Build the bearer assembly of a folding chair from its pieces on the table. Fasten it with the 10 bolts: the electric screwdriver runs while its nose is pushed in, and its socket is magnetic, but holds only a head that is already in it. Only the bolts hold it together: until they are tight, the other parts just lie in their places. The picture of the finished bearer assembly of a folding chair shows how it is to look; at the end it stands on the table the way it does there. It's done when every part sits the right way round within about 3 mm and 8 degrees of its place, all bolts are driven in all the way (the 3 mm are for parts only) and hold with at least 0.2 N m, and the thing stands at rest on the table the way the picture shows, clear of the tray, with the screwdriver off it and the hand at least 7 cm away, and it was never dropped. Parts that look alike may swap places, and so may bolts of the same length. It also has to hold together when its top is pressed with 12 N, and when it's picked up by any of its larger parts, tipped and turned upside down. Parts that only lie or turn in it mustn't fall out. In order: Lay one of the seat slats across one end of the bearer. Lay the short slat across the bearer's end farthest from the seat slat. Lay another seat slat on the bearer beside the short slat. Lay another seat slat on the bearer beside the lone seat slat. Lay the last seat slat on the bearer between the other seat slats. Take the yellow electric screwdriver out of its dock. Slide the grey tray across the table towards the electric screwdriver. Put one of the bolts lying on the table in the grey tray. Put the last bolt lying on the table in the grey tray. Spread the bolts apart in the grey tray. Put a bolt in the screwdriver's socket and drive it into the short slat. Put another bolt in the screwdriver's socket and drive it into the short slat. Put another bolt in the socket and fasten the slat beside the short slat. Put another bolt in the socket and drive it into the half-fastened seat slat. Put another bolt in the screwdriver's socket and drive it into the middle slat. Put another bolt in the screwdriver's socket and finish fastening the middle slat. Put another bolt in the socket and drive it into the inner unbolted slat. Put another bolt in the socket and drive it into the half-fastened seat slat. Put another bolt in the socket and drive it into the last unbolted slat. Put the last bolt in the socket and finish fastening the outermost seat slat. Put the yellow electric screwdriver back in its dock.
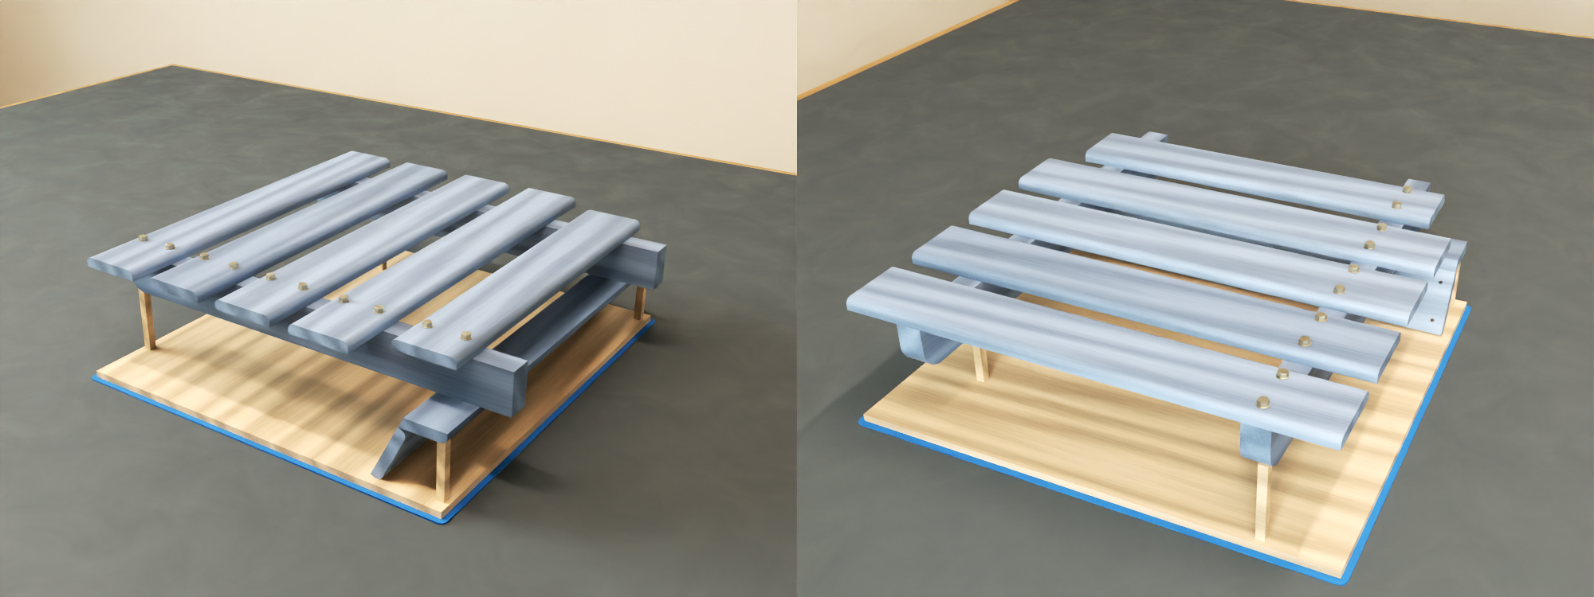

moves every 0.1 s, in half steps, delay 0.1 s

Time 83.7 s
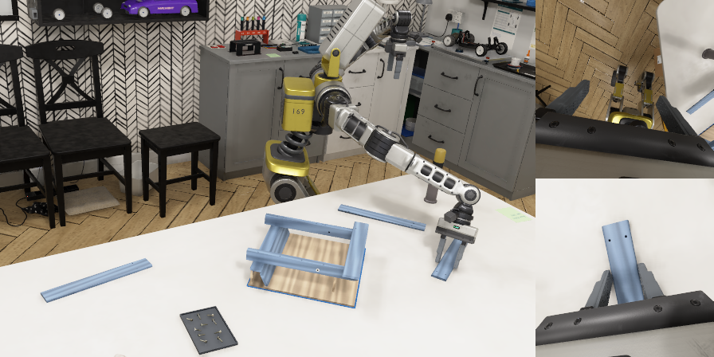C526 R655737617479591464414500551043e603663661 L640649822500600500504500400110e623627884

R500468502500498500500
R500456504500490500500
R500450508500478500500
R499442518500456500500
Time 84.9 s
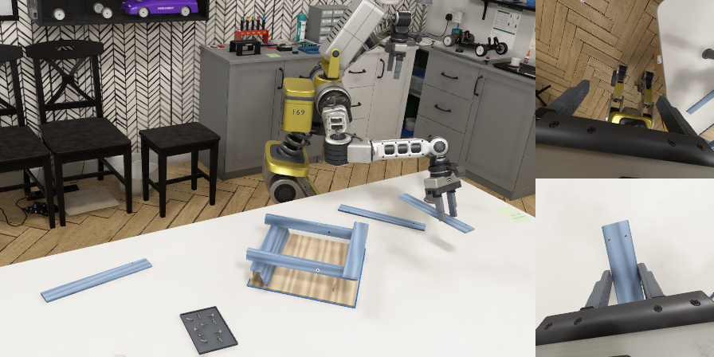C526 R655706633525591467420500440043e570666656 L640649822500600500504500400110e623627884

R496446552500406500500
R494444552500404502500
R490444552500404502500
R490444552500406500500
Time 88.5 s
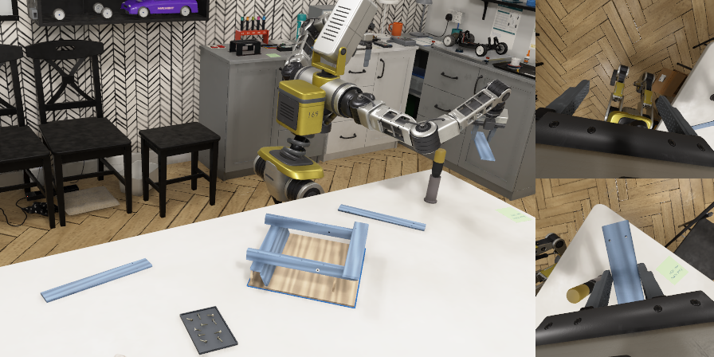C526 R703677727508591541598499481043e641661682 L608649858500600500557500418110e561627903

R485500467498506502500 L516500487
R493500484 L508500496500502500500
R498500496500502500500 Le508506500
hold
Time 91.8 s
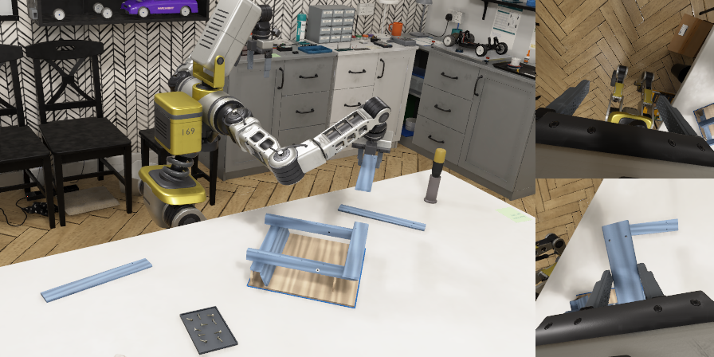C526 R595677656510591540597500477043e531664614 L506649791500600500553500415110e461627837

B435500500
B438500501
B442500500
B447500500
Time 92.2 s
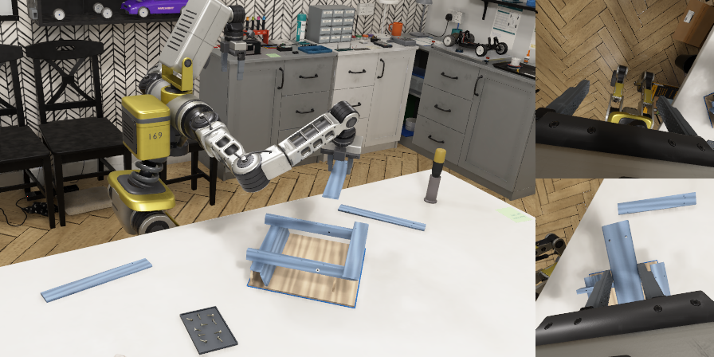C526 R568677640510591540597500477043e507664599 L480649774500600500553500415110e437627822

B452500500
B457500500
B462500500
B468500500
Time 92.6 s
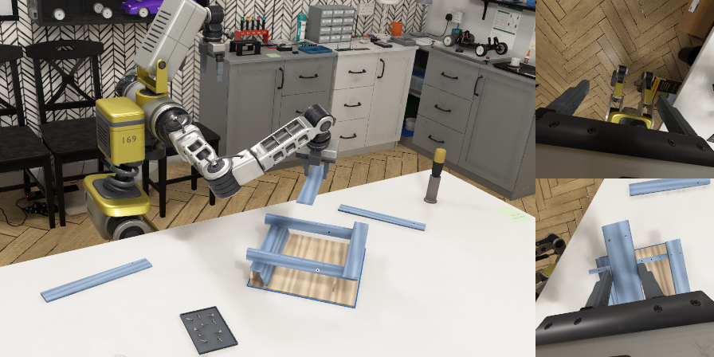C526 R551677629510591540597500477043e489664588 L462649764500600500553500415110e419627811

B474500500
B480500500
B486500500
B492500500
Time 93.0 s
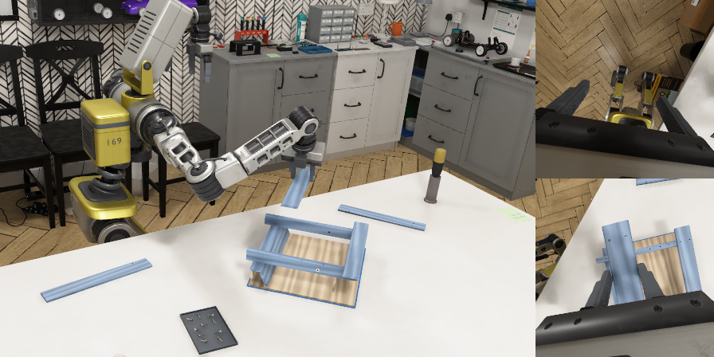C526 R542677624510591540597500477043e479664582 L454649758500600500553500415110e409627805

hold
hold
hold
hold
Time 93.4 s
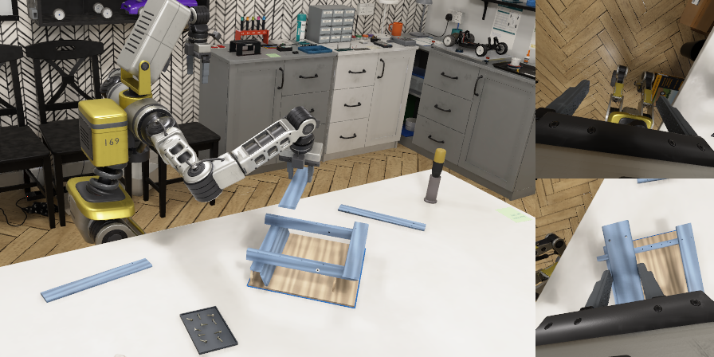C526 R541677623509591540597500477043e477664581 L453649758500600500553500415110e408627804

hold
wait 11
R500506500
R498520502
R496540502
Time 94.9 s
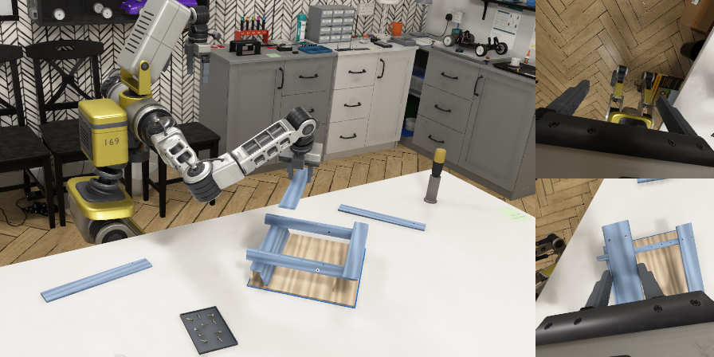C526 R541678623510591540597500477043e477664581 L453649758500600500553500415110e408627804

R496560502
R496576500
R494586500500498500500
R494584502
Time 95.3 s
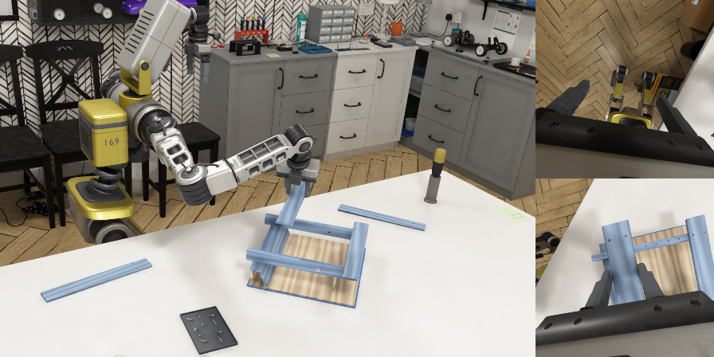C526 R540692624509591540597500477043e472666579 L453649758500600500553500415110e408627804

R496572502e482512495
R498556502
R500540500
R500530498
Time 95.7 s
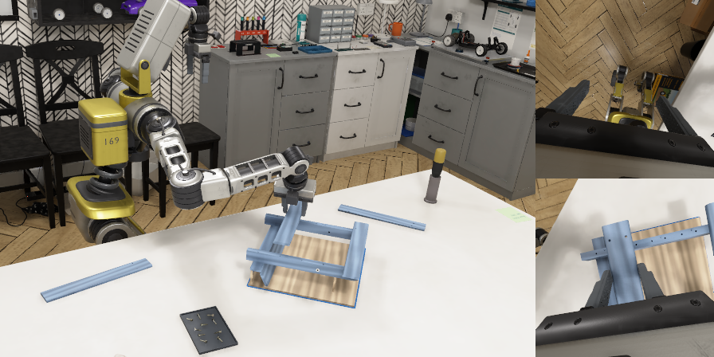C526 R540706624509591540597500477043e468668578 L453649758500600500553500415110e408626804

R500518498
R500512500
R500508500
R500504500
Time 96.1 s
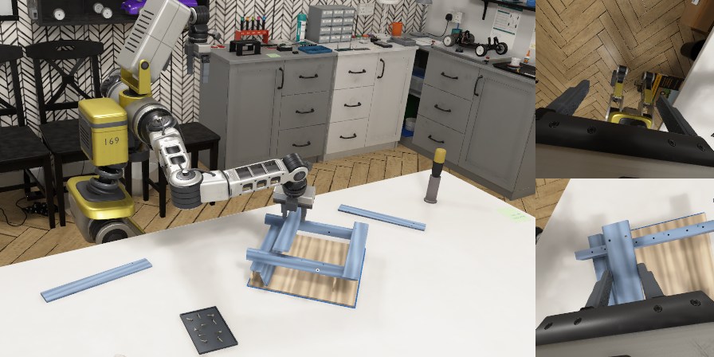C526 R540710624509591540597500477043e467668577 L453649758500600500553500415110e408627804

hold
R500500500
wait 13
R488502502
R476504503
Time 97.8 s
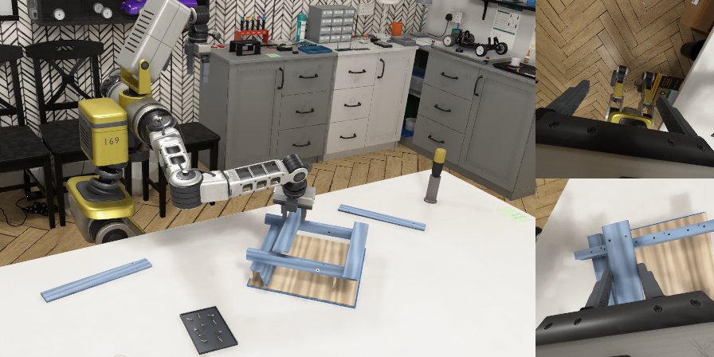C526 R540710624509591540597500477043e467668577 L453649758500600500553500415110e408627804

R466504503
R462506505
R464508505
R468510505
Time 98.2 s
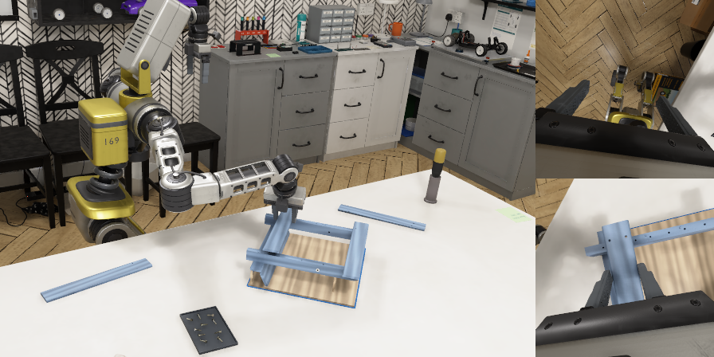C526 R532711625509591540597500477043e462670576 L453649758500600500553500415110e408627804

R478510503
R488512500
R494510500
R498508500
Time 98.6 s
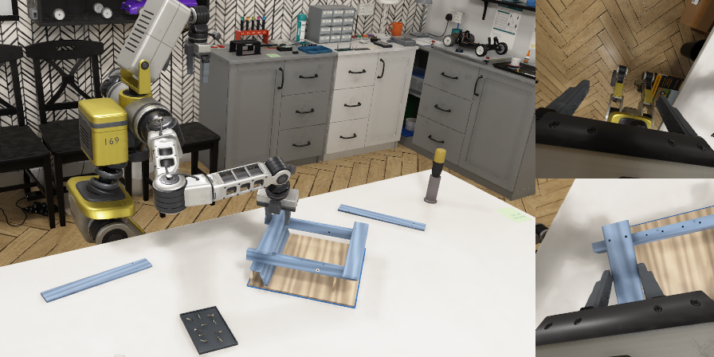C526 R528714625509591540597500477043e457671575 L453649758500600500553500415110e408627804

R500504500
hold
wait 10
R500502500
R500504500e500508500
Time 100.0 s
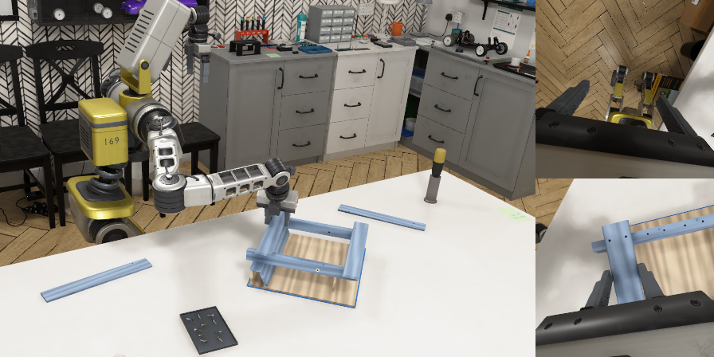C526 R528715626509591540597500477043e457671575 L453649758500600500553500415110e408627804

R500504498
R500502498
R500502500
R500504500
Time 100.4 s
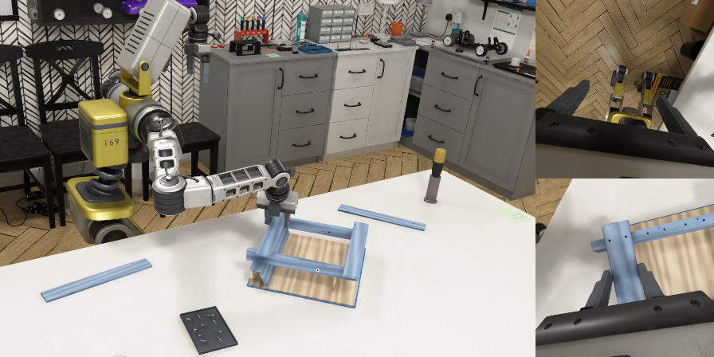C526 R528715625509591540597500477043e457672575 L453649758500600500553500415110e408627804

R500504500
hold
R500502500
R500504500
hold
R500504500500502500500
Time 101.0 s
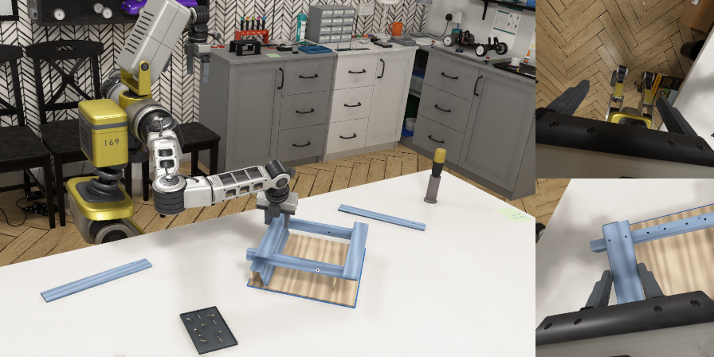C526 R528716625509591540597500477043e457672575 L453649758500600500553500415110e408627804

hold
R498504500500502500500
R500504500
R502504500500498500500
R502504500500496500500
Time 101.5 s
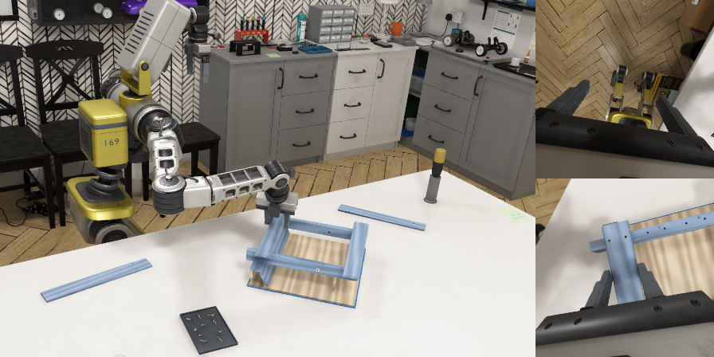C526 R528716625510591540597500477043e457672575 L453649758500600500553500415110e408627804

hold
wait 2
R500502500498500500500
hold
hold
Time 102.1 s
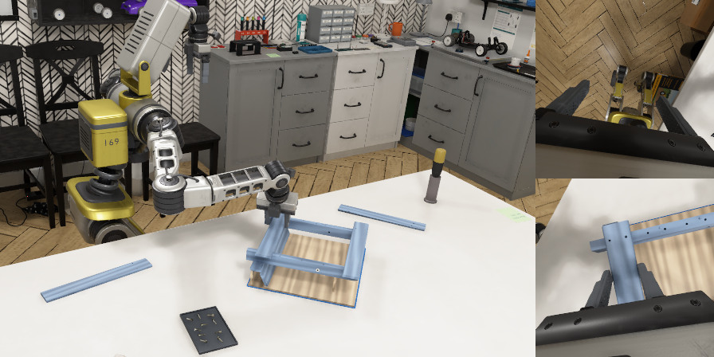C526 R528716625509591540597500477043e457671575 L453649758500600500553500415110e408627804

hold
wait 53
R500502500500500500514
R500502500500500500506
R500500500
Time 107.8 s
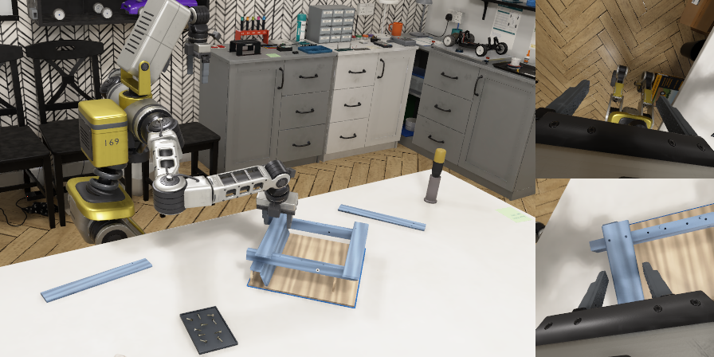C526 R528716625509591540597500477057e457671575 L453649758500600500553500415110e408627804

R500496500
R500494500
R500494500
R500490500
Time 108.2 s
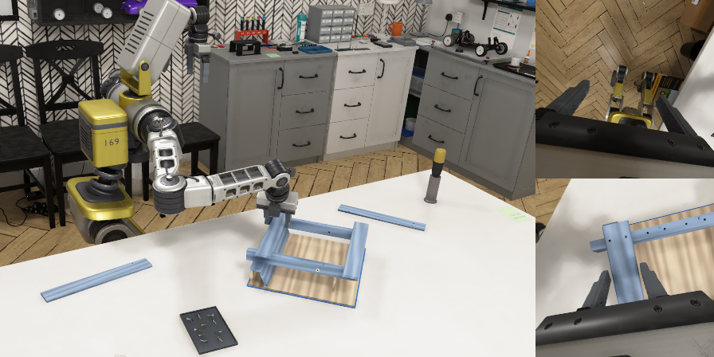C526 R528716625509591540597500477049e457671575 L453649758500600500553500415110e408627804

R500486500
R500480498
R498470494500504502500
R497466480496512504505
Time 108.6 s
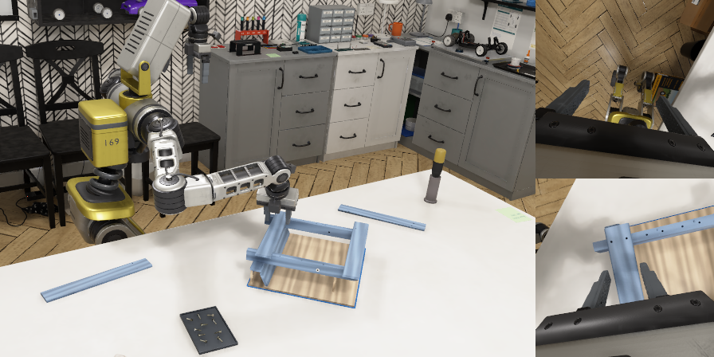C526 R528712625509591540597500477049e457671575 L453649758500600500553500415110e408627804

R494472450490528508500
R491482422484544513500e476504497
R486492404482556513500
R486498394480564511500
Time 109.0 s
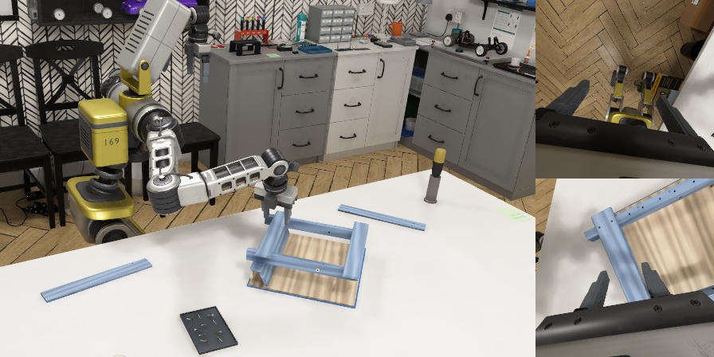C526 R527706613511595530589504454054e455671574 L453649758500600500553500415110e408627804

R484500389480568511500
R486498388480568507503e466498497
R486500388480568503500
R486500388482566499500
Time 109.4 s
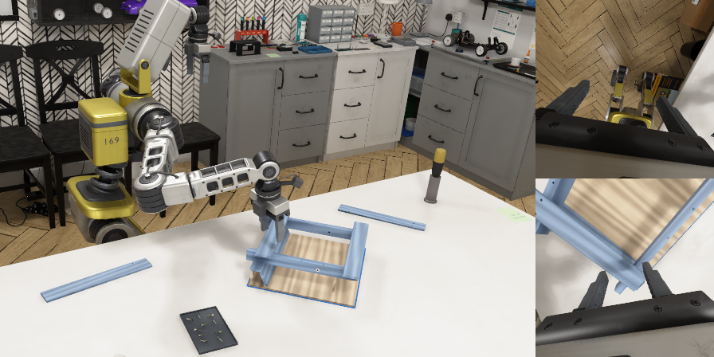C526 R524706592515598513561501421057e447670574 L453649758500600500553500415110e408626804

R484500387482566495500e468498499
R484500389482568493504
R484498391484568489500
R486498390483566485500e476504501
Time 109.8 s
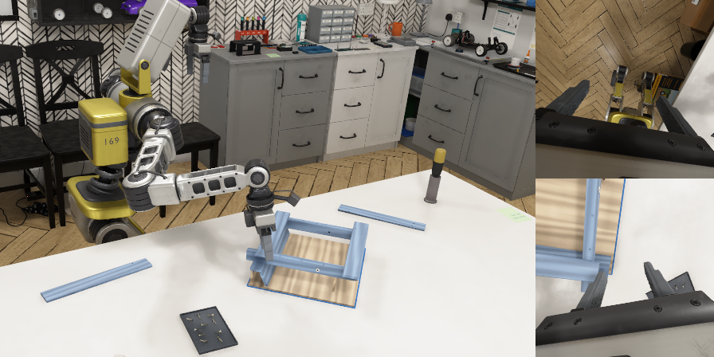C526 R520706566519598489509487401061e440670573 L453649758500600500553500415110e408627804

R486498388483564481500
R488496388485564477504
R486494388487564474500e486512503
R484496391487562470500
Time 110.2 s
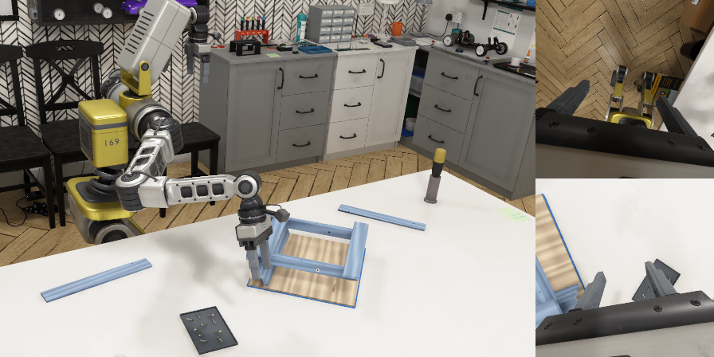C526 R517706542523592468460479411065e436670574 L453649758500600500553500415110e408627804

R486496390487560468500
R486494392487556466504e500518504
R488496402489550466500
R491498418489542468500
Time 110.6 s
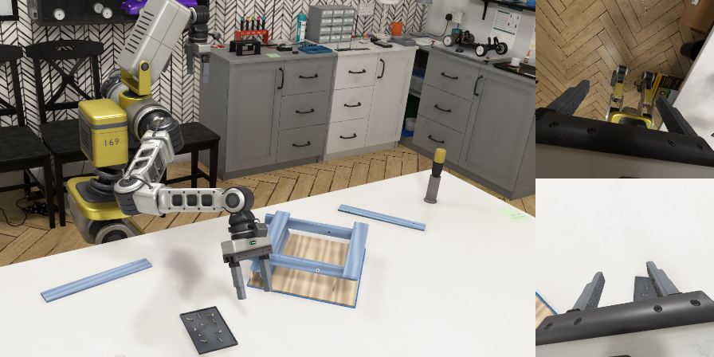C526 R513704519525583450423487438069e435673574 L453649758500600500553500415110e408627804

R494500438491532476500
R496498456495522482500
R499498472498512488500
R497498484498508492500
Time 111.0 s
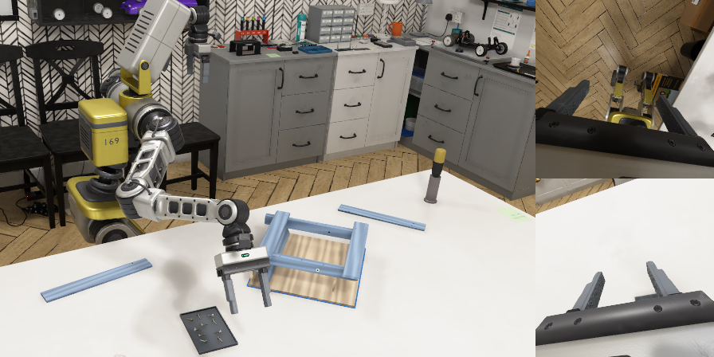C526 R512704507526576441410498457069e436676575 L453649758500600500553500415110e408627804

R500498490498506494500
R500500494
hold
hold
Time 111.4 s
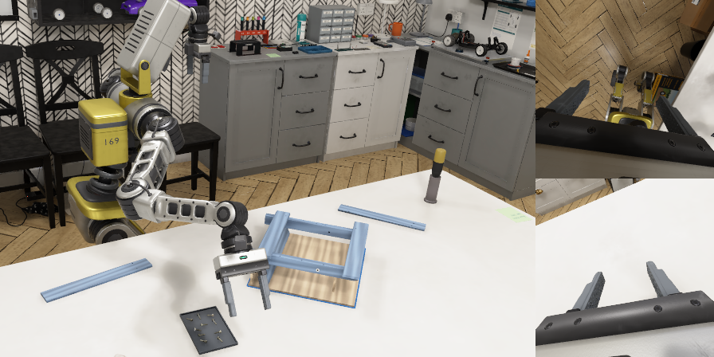C526 R512704505527575439408501460069e436676575 L453649758500600500553500415110e408627804

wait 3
B499500500
B493500500
B482500501
R500500500 B471500502
R502500502 L494498498 B461500503
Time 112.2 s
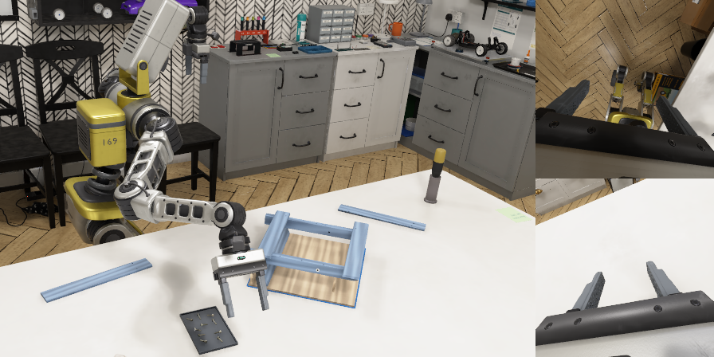C526 R510704504527575439408500460069e434676573 L451649757500600500553500415110e405627802

B453500503
R502500502 B446500503
L498500500 B440500503
R502500500500498500500 L498500502500498500500 B435500504
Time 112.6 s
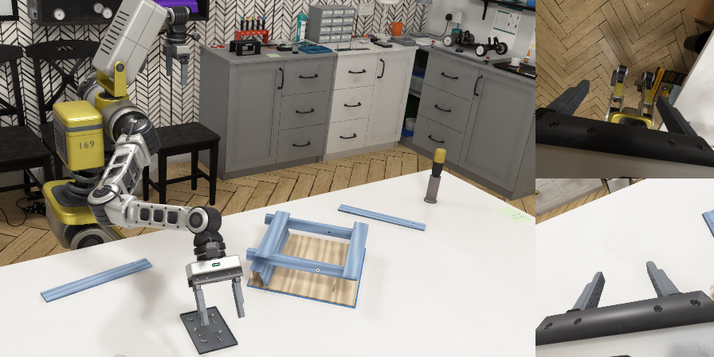C526 R495704495527575440409500459069e419676563 L433649747500600500554500416110e387627793

R502500500 B432499504
R502500500 B431499504
B431500504
R500500502 B433500504
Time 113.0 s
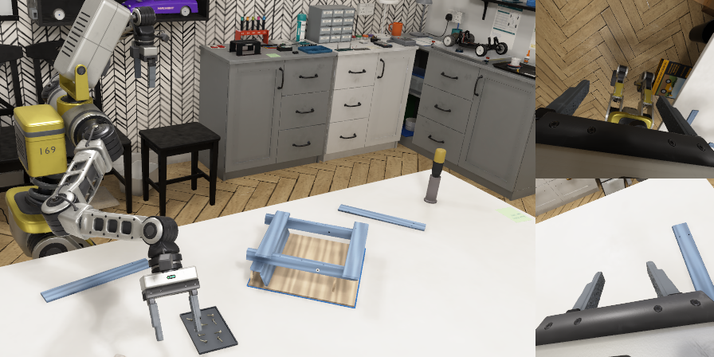C526 R476704482528575440409500458069e396676548 L411649734500600500555500417110e362627777

B437500504
B443500503
R500500500 B450500503
R500500498e502508502 L502500500 B458500503
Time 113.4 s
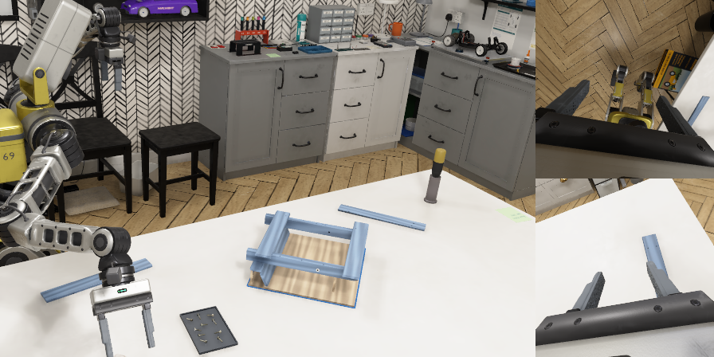C526 R455704469529575441410501456069e374676534 L386649719500600500556500417110e338627763

R500500498 B466500502
R500500498 B476500501
R496500498 L504502500500502500500 B487500501
R498500498498502500500
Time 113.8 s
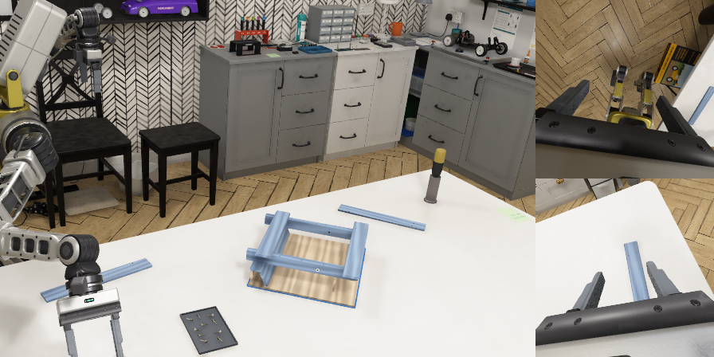C526 R441704459530575441410501456069e363677526 L371649710500600500557500418110e324627754

R498500500
hold
hold
hold
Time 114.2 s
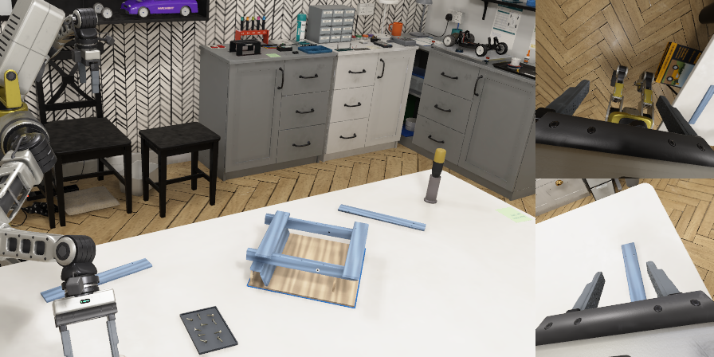C526 R440704459529574440410500456069e361677526 L371649709500600500556500417110e324627754

hold
hold
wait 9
R500512500
R498530498500500500497
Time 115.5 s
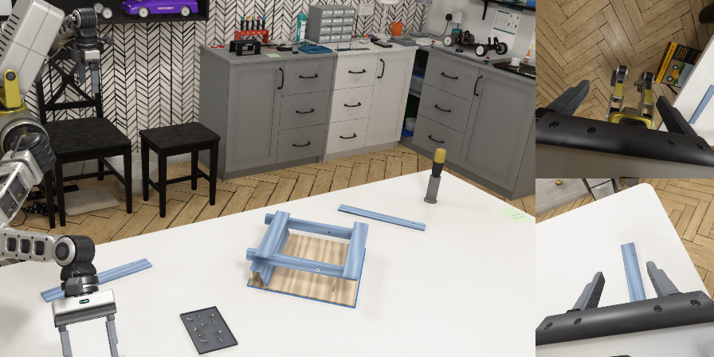C526 R439704459529574440410500456069e361677526 L370649709500600500556500417110e324627754

R496550496500500500507
R496566496
R496576496e498530508
R496578496500500500496
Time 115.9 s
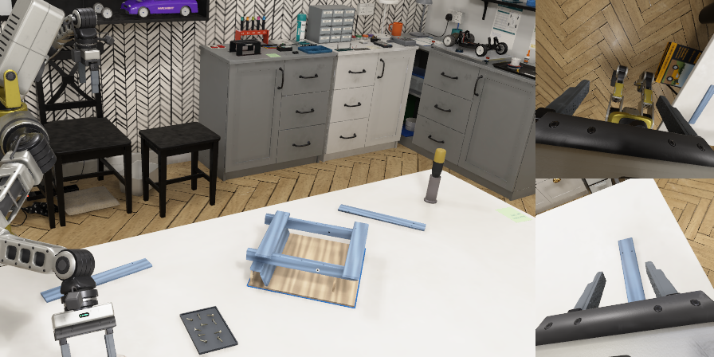C526 R439714458529574440410500456066e360680526 L370649709500600500556500417110e324627754

R496568498
R496556498
R498544498
R498536498500502500497
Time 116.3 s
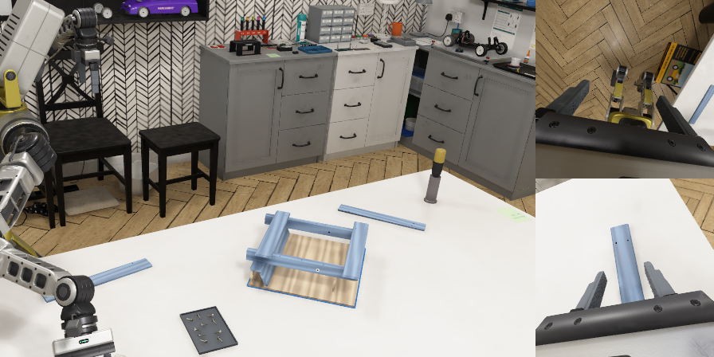C526 R438727457529574440410500456062e360685528 L371649709500600500556500417110e324627754

R500526500
R500522502500500500500
R500516502
R500510500
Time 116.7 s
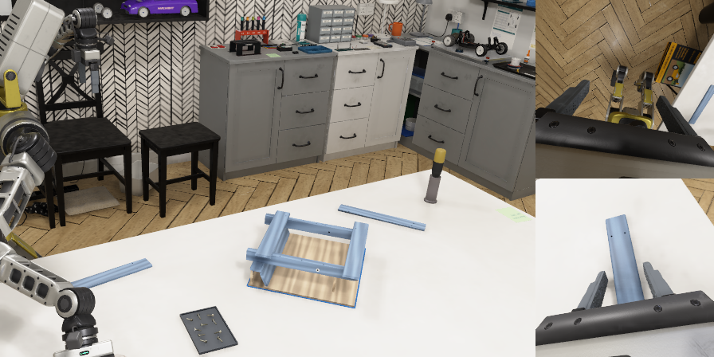C526 R438735457529574440410500457059e361687529 L370649709500600500556500417110e324627754

R500504500
R500502500500500500503
hold
R500500500500500500496
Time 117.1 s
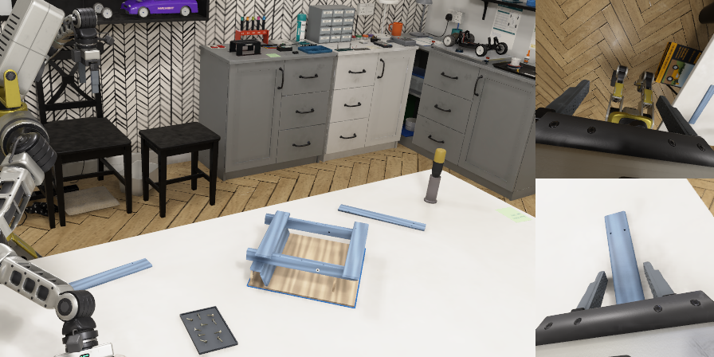C526 R438736457529574440410500457060e361688529 L371649709500600500556500417110e324627754

hold
hold
hold
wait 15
R500500500500500500460
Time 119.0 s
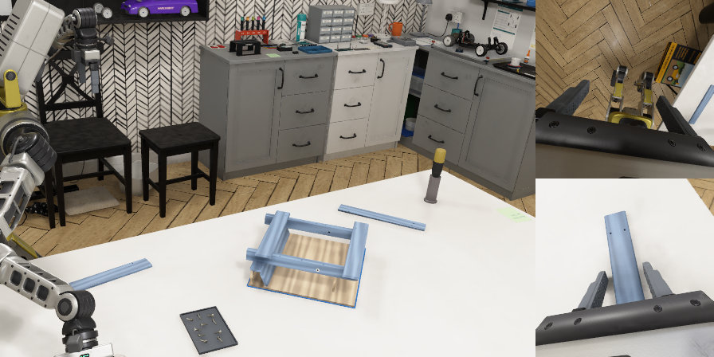C526 R438736457529574440410500457058e361688529 L370649709500600500556500417110e324627754

R500500500500500500460
R500500500500500500460
R500500500500500500490
R500498500500500500490
R500484500500500500490
R500466502
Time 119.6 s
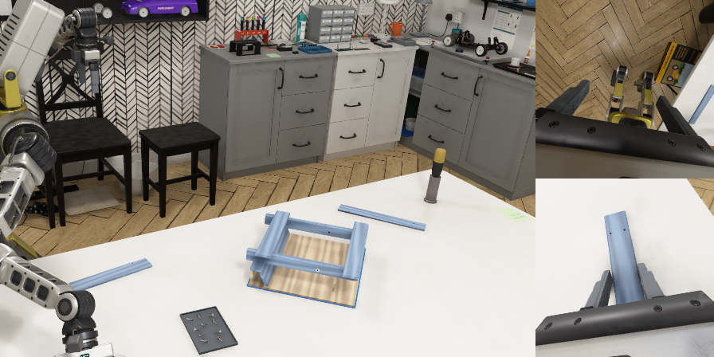C526 R438736457529574440410500457043e361688529 L371649709500600500556500417110e324627754

R506456508500496500500
R513454516500490500500
R525448535500482500500
R536444553500472500500
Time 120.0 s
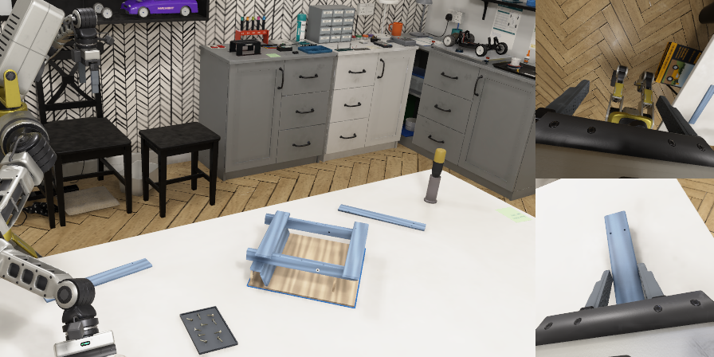C526 R439728459531574441411500454043e360684528 L371649709500600500556500417110e324627754

R547444566500464500500
R551446576500460500500e492486496
R555450582500456500500
R553454586502454500500
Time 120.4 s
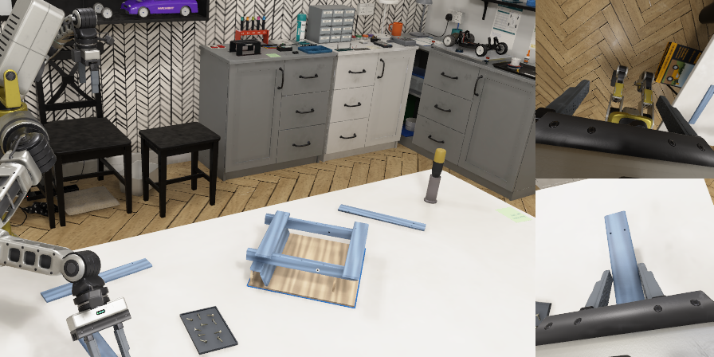C526 R448716472544574450425500434043e357680527 L370649709500600500556500417110e324627754

R551460590502454500500e506490498
R550464594500454500500
R550470600500452500500
R546478604500452500500e516500497
